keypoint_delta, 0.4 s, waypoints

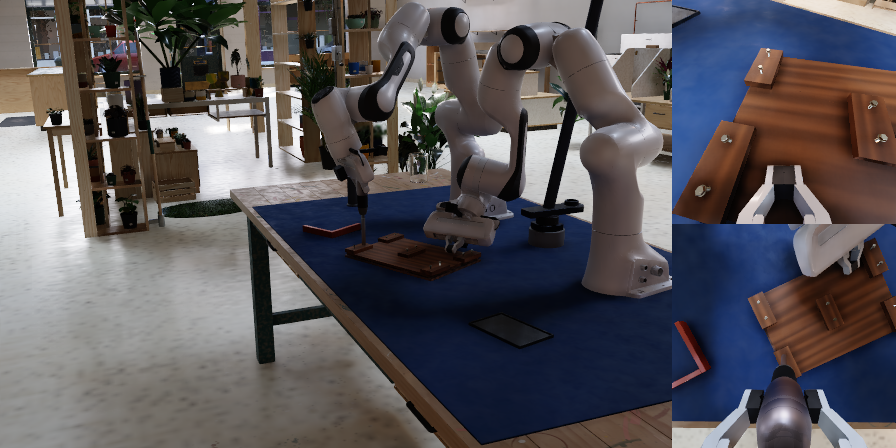R 58 414 1925, 35 93 12, 32 0 -95, 34. L 296 580 1853, -46 58 -67, -82 0 57, 0. Camera 610, -1 26 97, 100 3 0

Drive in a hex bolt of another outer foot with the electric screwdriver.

R500502502513501465491500529 L500503499498502502505502497
